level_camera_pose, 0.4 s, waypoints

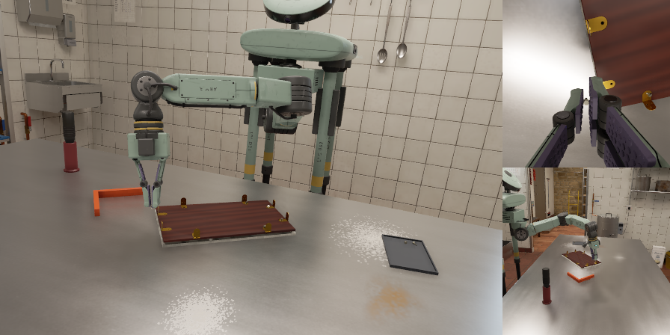R -199 324 777, 10 97 -21, 99 -8 10, 5. Base. Camera 403, 2 29 96, 100 -8 0
R450581444510597479599492510005 B500500500

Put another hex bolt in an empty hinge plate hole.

R454583442506599487598492480000
